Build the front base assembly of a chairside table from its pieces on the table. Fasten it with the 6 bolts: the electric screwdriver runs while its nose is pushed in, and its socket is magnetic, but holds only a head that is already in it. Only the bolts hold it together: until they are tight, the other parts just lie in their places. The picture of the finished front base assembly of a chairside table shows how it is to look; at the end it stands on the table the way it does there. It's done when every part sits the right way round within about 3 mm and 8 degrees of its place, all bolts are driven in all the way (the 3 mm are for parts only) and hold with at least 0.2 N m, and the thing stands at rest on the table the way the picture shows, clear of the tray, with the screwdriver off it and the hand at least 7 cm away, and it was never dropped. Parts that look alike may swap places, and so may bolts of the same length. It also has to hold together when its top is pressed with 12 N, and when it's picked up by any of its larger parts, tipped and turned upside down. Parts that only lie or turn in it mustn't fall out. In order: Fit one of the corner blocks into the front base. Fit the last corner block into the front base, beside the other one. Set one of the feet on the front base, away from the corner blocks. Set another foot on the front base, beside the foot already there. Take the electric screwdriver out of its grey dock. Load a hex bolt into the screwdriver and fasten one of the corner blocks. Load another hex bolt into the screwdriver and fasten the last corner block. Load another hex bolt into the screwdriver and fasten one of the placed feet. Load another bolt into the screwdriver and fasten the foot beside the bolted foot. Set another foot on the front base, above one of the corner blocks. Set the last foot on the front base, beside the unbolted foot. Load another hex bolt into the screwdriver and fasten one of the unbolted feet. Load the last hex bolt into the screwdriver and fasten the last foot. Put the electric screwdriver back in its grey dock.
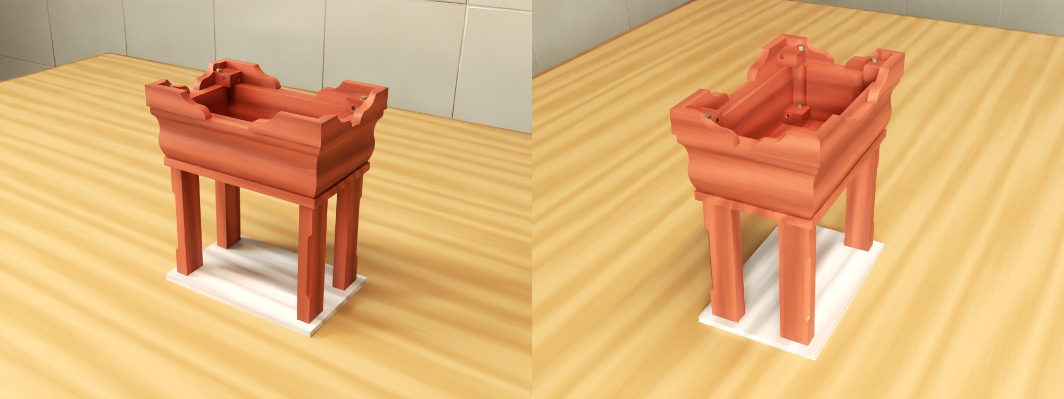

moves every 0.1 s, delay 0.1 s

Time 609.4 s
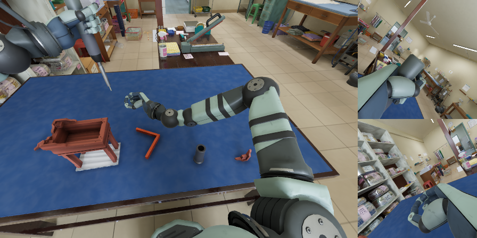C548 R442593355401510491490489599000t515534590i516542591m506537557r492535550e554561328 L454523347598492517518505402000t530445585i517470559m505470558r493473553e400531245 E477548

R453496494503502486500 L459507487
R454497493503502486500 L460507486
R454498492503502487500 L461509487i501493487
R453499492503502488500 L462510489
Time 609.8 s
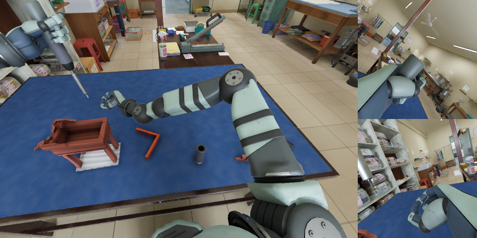C548 R421593353405530494489485598000t515534590i516542591m506537557r492535550e536554325 L435527342598492517518505402000t530445585i517470559m505470558r493473553e393536239 E477548

R457501492502501490500 L463512490
R464502491501501493500 L464514490r498489491
R474503492501501496500 L468515490
R483504493501501498500 L472514490
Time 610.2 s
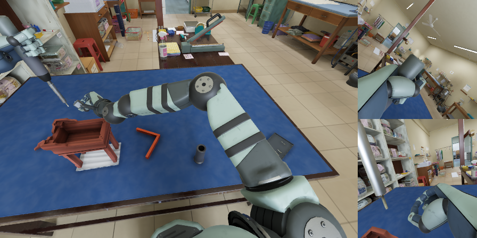C548 R403594349410543496488484598000t515534590i516542591m506537557r492535550e517553319 L418533337598491517518505402000t530445585i516470559m505470558r492473553e388543235 E477548

R492503495 L476514491
R498501497 L480514493
L483513494
L486513495
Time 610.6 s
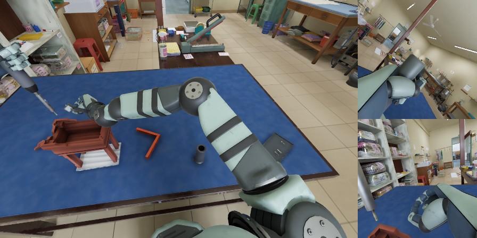C548 R399596347410544497489484598000t515534590i516542591m506537557r492535550e511555316 L407540334598492517518505402000t530445585i516470559m505470558r492473553e384549233 E477548

L490512496
L495511497r500489491
L498509498
L501507498i502493487
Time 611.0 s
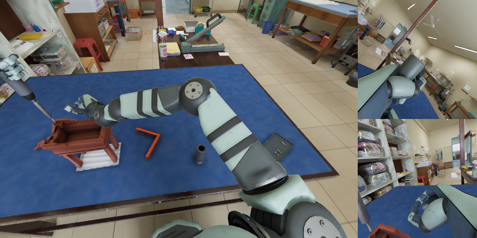C548 R399596347410544497489484598000t515534590i516542591m506537557r492535550e511555316 L402546333598492517517505402000t530445585i516470559m505470558r492473553e383554233 E477548

L502503498
hold
L502499499r499489492
Lt498497498
hold
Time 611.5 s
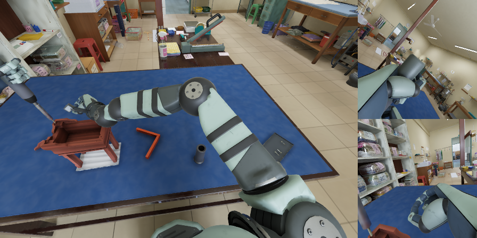C548 R399596348410544497489484598000t515534590i516542591m506537557r492535550e511555316 L402548333598491517517505402000t530445585i517470559m505470558r493473553e382555233 E477548

hold
hold
hold
hold
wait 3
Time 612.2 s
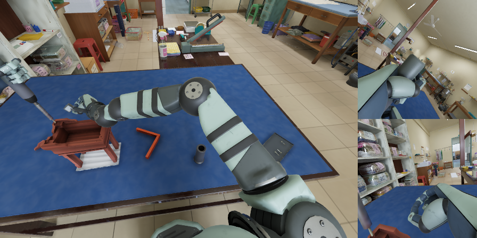C548 R399596348410544497489484598000t515534590i516542591m506537557r492535550e511555316 L402548333598491517517505402000t530445585i517470559m505470558r493473553e382555233 E477548

hold
Li501493487m499491489r498489491
hold
Lt499497499
Lm500491489
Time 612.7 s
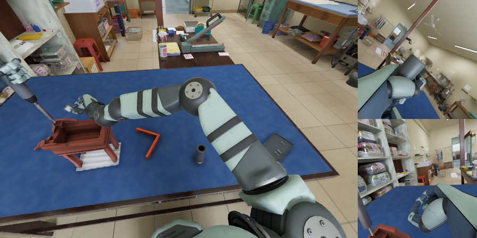C548 R399596348410544497489484598000t515534590i516542591m506537557r492535550e511555316 L402548333598491517517505402000t530445585i516470559m504470558r492473553e382555233 E477548

hold
hold
Lm501491489
Lr500489491
Lt499496497
Li502493487
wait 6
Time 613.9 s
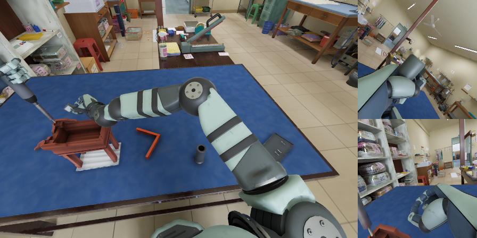C548 R399596348410544497489484598000t515534590i516542591m506537557r492535550e511555316 L402548333598491517517505402000t530445585i517470559m505470558r493473553e382555233 E477548

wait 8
Li501493487
Lt498497498r498489491
Lm499491489
hold
hold
hold
hold
Lt499497499m501491489r500489492
hold
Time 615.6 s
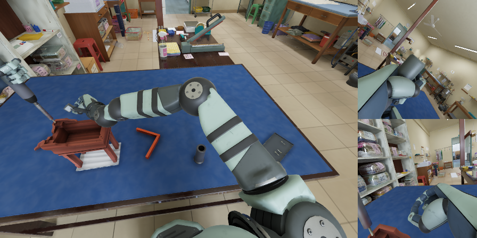C548 R399596348410544497489484598000t515534590i516542591m506537557r492535550e511555316 L402548333598491517517505402000t530445585i516470559m504470558r492473553e382555233 E477548

hold
Li502493487
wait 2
Lr499489491
hold
Lt499496497
hold
L501500498
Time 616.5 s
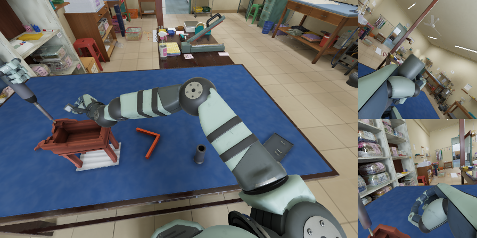C548 R399596348410544497489484598000t515534590i516542591m506537557r492535550e511555316 L402548333598491517517505402000t530445586i517470559m505470558r492473553e382555233 E477548

L500502498
L500503499
L501503499
L502503499
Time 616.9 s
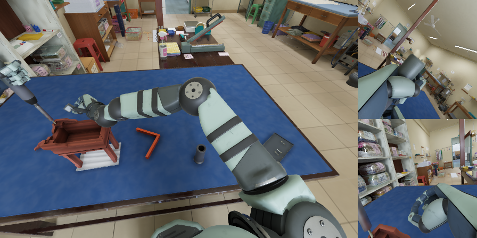C548 R399596348410544497489484598000t515534590i516542591m506537557r492535550e511555316 L401549333598491517517505402000t530445585i517470559m505470558r492473553e382556234 E477548

L502503499
hold
hold
Lt498497498
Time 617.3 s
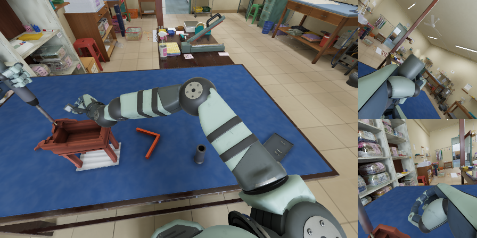C548 R399596348410544497489484598000t515534590i516542591m506537557r492535550e511555316 L401551333598491517517505402000t530445585i516470559m505470558r492473553e382556234 E477548

Li501493487
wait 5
Lm499491489
Lr498489491
hold
hold
hold
Lm501490489
Li502493487
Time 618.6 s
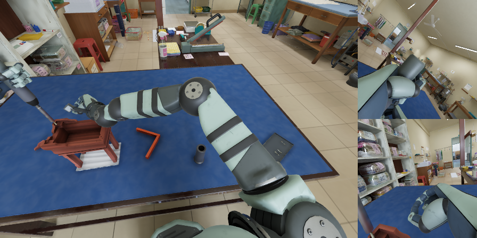C548 R399596348410544497489484598000t515534590i516542591m506537557r492535550e511555316 L401551333598491517517505402000t530445585i516470559m504470558r492473553e382556234 E477548

Lr500489491
hold
hold
hold
hold
Lm500491489
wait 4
Lt499496498
hold
hold
L502499498
hold
hold
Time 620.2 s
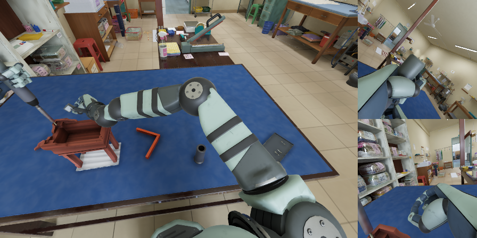C548 R399596348410544497489484598000t515534590i516542591m506537557r492535550e511555316 L401551333598491517517505402000t530445585i517470559m505470558r492473553e382556234 E477548

hold
L502499499
L502500499
hold
L503499498
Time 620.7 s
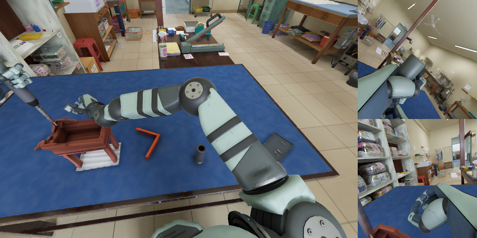C548 R399596348410544497489484598000t515534590i516542591m506537557r492535550e511555316 L401551333598491517517505402000t530445585i517470559m505470558r492473553e382557234 E477548

L503499498
L502499499
L502500499
L502500499i501493487r498489491
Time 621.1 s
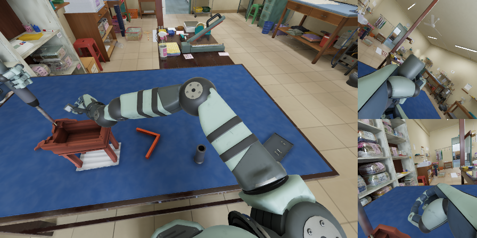C548 R399596348410544497489484598000t515534590i516542591m506537557r492535550e511555316 L401552333598491517517505402000t530445585i517470559m505470558r492473553e382557234 E477548

L502500499
hold
L503500498t498497498
L502501498
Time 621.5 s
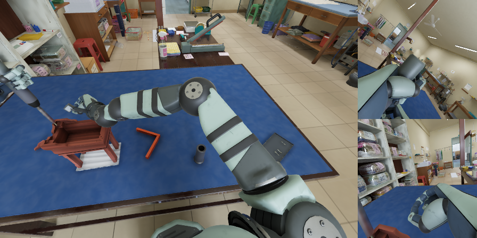C548 R399596348410544497489484598000t515534590i516542591m506537557r492535550e511555316 L401552333598491517517505402000t530445585i516470559m505470558r492473553e382557234 E477548

L502501499
L502501499r500489491
L502501499t499498500
L502501499t499500500
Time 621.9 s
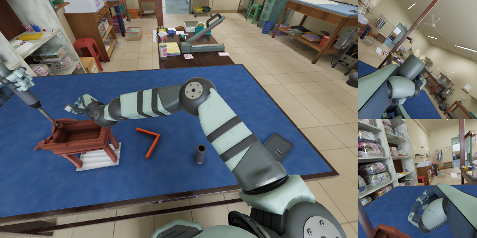C548 R399596348410544497489484598000t515534590i516542591m506537557r492535550e511555316 L401553332598491517517505402000t530445585i516470559m505470558r492473553e382557234 E477548

Lr499489492
hold
L503499499
Li502493488
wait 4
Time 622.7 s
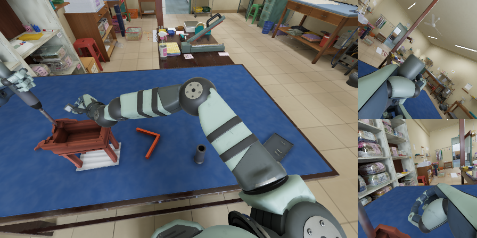C548 R399596348410544497489484598000t515534590i516542591m506537557r492535550e511555316 L401554333598492517517505402000t530446586i517470559m505470558r492473553e382558234 E477548

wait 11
Li501492488
hold
hold
hold
hold
hold
hold
hold
hold
Li502492489
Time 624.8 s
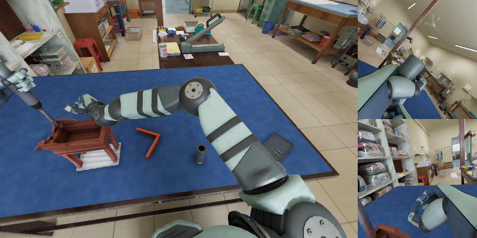C548 R399596348410544497489484598000t515534590i516542591m506537557r492535550e511555316 L401554333598492517517505402000t530446586i517470559m505470558r492473553e382558234 E477548

hold
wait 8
L502498498
hold
hold
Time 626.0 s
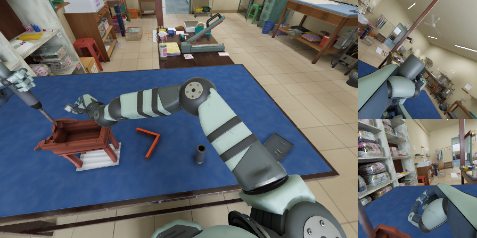C548 R399596348410544497489484598000t515534590i516542591m506537557r492535550e511555316 L401554332598492517517505402000t530446586i517470559m505470558r492473553e382558234 E477548

hold
hold
hold
L502499499
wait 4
Lm500491488
hold
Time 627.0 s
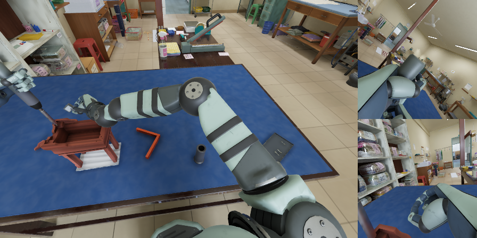C548 R399596348410544497489484598000t515534590i516542591m506537557r492535550e511555316 L401554332598492517517505402000t530446586i517470559m505470558r492473553e382558234 E477548

hold
hold
Li501492488
hold
hold
Lr500489491
hold
Lm501491489
hold
Lr499489492
hold
hold
Lm500491489
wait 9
Lm500490490
Lr498489492
hold
hold
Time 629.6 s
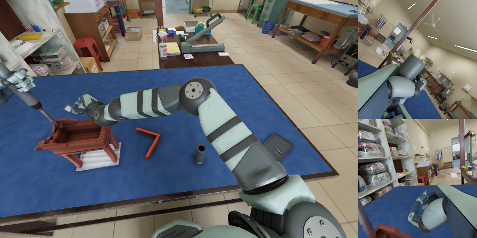C548 R399596348410544497489484598000t515534590i516542591m506537557r492535550e511555316 L401554332598492517517505402000t530446586i516470559m505470558r492473553e382558234 E477548

hold
Li502493488
hold
L502499499
L502502499m499491489r500489491
L502504499
L502506499
Lm500491489
L501505500
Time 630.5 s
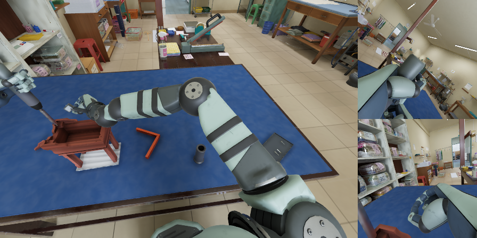C548 R399595348410544497489484598000t515534590i516542591m506537557r492535550e511555317 L401555332598492517517506402000t530446586i517470559m504470558r493473553e381558234 E477548

R501499500 L501505500
L501505500
L501505500
hold
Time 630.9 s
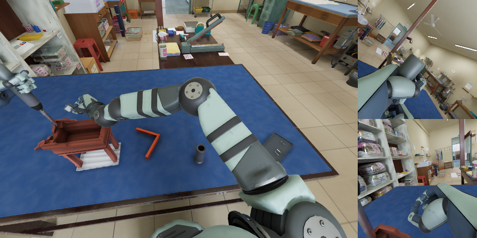C548 R399595348410544497489484598000t515534590i516542591m506537557r492535550e511555317 L401555332598493517517506402000t530446586i517470559m504470558r493473553e381558234 E477548

L501505500
L501506500
Lm501491489
hold
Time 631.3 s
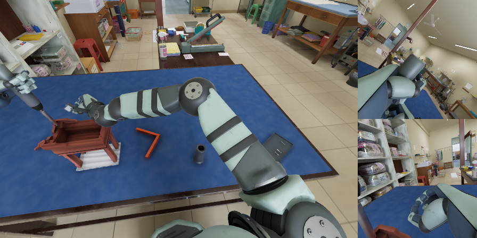C548 R399595348410544497489484598000t515534590i516542591m506537557r492535550e511555317 L401556333598493517517506402000t530446586i517470559m504470558r493473553e381558234 E477548

L500505500r498489491
hold
L501505500
Li501492488
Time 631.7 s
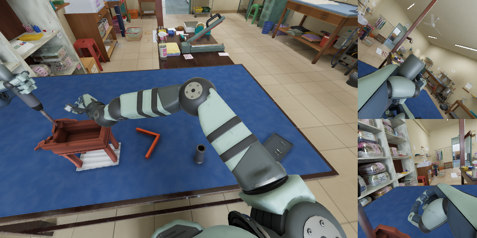C548 R399595348410544497489484598000t515534590i516542591m506537557r492535550e511555317 L401556333598493517517506402000t530446586i517470559m505470558r492473553e381558234 E477548

hold
Lm499491488
hold
hold
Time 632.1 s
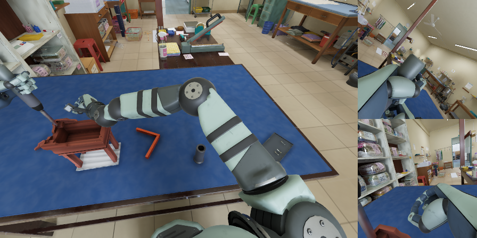C548 R399595348410544497489484598000t515534590i516542591m506537557r492535550e511555317 L401556333598493517517506402000t530446586i517470559m505470558r492473553e381558234 E477548

L500505500r499489492
L500507500
L501508500m500491489
L501508500
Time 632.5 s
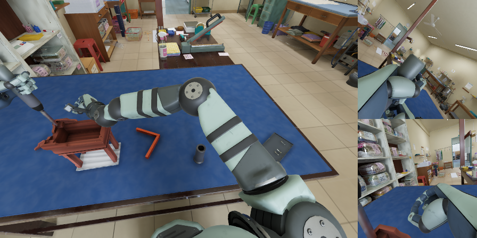C548 R399595348410544497489484598000t515534590i516542591m506537557r492535550e511555317 L401556333598493517517506402000t530446586i517470559m504470558r492473553e381558234 E477548

L500509500
L500509501
L500510501r500489491
hold
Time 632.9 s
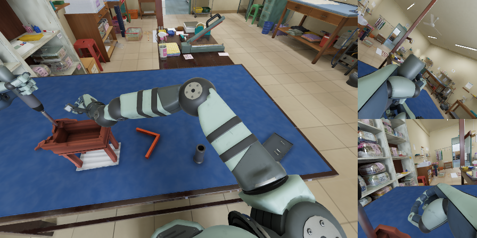C548 R399595348410544497489484598000t515534590i516542591m506537557r492535550e510555317 L401557333598493517517507402000t530446586i517470559m504470558r492473553e381559235 E477548

L499510501
L499510501m500491489
hold
hold
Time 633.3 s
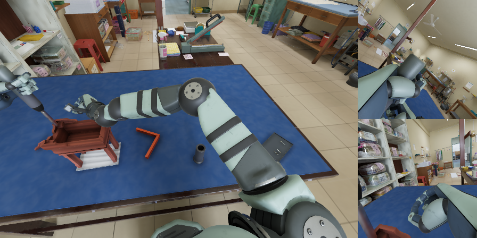C548 R399595348410544497489484598000t515534590i516542591m506537557r492535550e510555317 L401557333598494517517507402000t530446586i517470559m505470558r493473553e381559235 E477548

Lr498489491
L500510501
hold
hold
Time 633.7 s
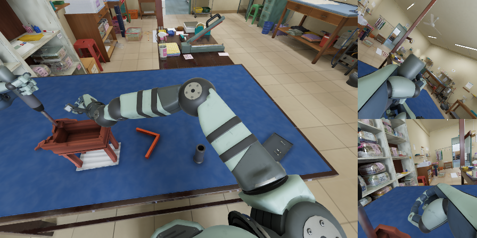C548 R399595348410544497489484598000t515534590i516542591m506537557r492535550e510555317 L401557333598494517517507402000t530446586i517470559m505470558r492473553e381559235 E477548

L499510500
Lr499489492
L499510501
hold
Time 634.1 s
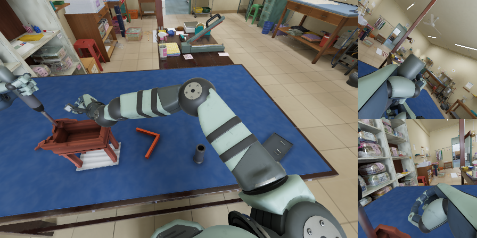C548 R399595348410544497489484598000t515534590i516542591m506537557r492535550e510555317 L401557333598494517517507402000t530446586i517470559m505470558r492473553e381559235 E477548

L500510501
hold
hold
hold
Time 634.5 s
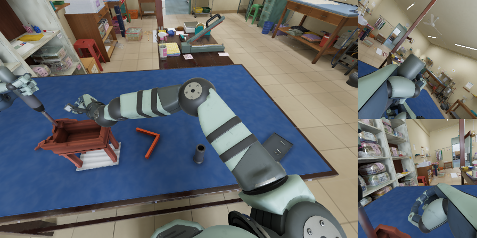C548 R399595348410544497489484598000t515534590i516542591m506537557r492535550e510555317 L401557333598494517517507402000t530446586i517470559m505470558r492473553e381559235 E477548

L499510500
hold
L500510501
L500510501r499489491
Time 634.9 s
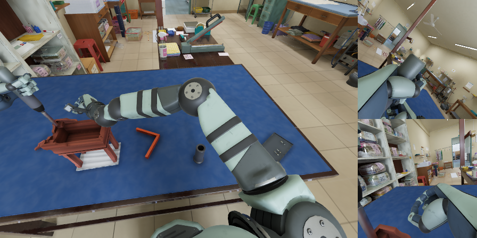C548 R399595348410544497489484598000t515534590i516542591m506537557r492535550e510555317 L401557333598494517517507402000t530446586i517470559m505470558r492473553e381559235 E477548

hold
L499511501
hold
L500510501
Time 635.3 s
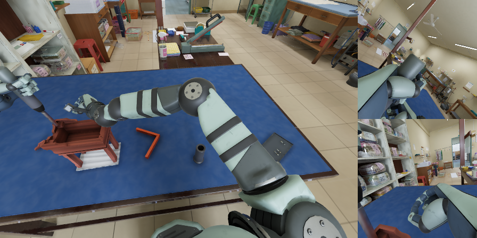C548 R399595348410544497489484598000t515534590i516542591m506537557r492535550e510555317 L401558333598494517517507402000t530446586i517470559m505470558r493473553e381559235 E477548

hold
L500510500m500491489
hold
hold
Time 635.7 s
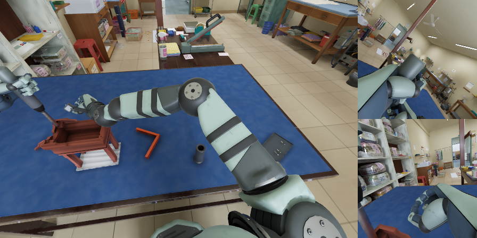C548 R399595348410544497489484598000t515534590i516542591m506537557r492535550e510555317 L401558333598494517518507402000t530446586i517469559m505470558r493473554e381559235 E477548

hold
hold
Li500493488
hold
hold
Lr498489491
Li501493488
hold
Lm499491489
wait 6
Li502493488m500491488
hold
Lr499489490
hold
Lm500491489
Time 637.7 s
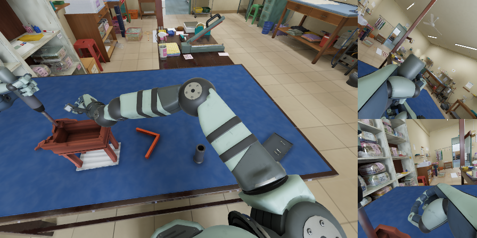C548 R399595348410544497489484598000t515534590i516542591m506537557r492535550e510555317 L401558333598494517517507402000t530446586i517470559m504470558r492473553e381559235 E477548

L499507501r499489491
L500504501
L502502501499500499500i501493488
L505501500499500502500
